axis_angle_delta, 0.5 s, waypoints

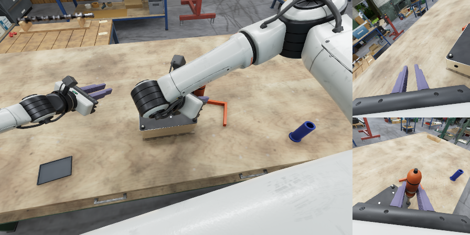R 470 -198 971, 43 -66 -62, -84 -55 0, 32. L 669 127 908, 70 -50 -51, -70 -64 -32, 22. Base. Head -16 55. Camera 139 -20 1367, 56 -16 -81, -28 -96 0

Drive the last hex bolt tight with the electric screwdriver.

right position: 0.0 -0.1 -0.5; rotation: 0.01 1.00 0.05 0.3; gripper: 0.0
left position: 0.1 0.0 -0.1; rotation: 0.36 0.91 -0.20 0.1
base: 0.0 0.0 0.0
head: 0.1 0.0
